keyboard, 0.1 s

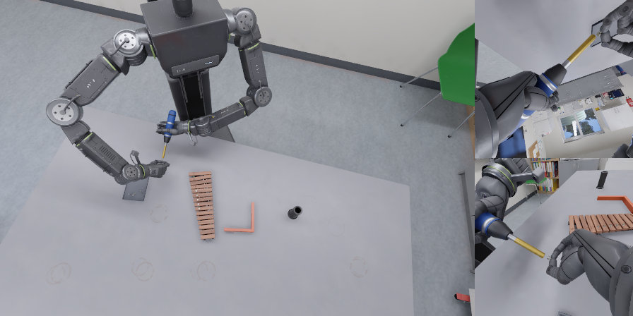R -291 1060 436, -3 74 68, 97 18 -14, 0, tips 15 34 90, 16 44 92, 6 37 55, -8 35 49, -18 34 44. L -299 972 553, -93 -36 -12, 38 -88 -28, 0, tips 14 -48 101, 18 -59 104, 4 -34 103, -10 -49 102, -22 -48 91. Base. Camera 1137, 5 92 40, 100 -5 0

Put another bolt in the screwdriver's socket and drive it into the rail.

L> a1 r1 s3
